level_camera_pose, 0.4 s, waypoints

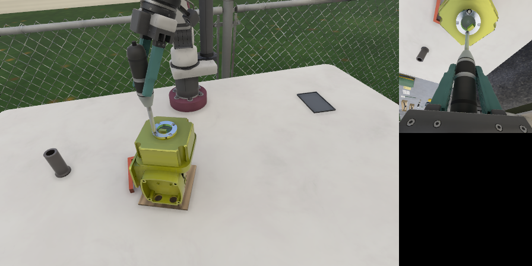R -126 224 413, -34 91 -25, 59 0 -80, 36. Camera 561, -2 65 76, 100 4 0
R469556353466591475559500420036

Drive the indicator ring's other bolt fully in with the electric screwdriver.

R469556353466591475560500420000
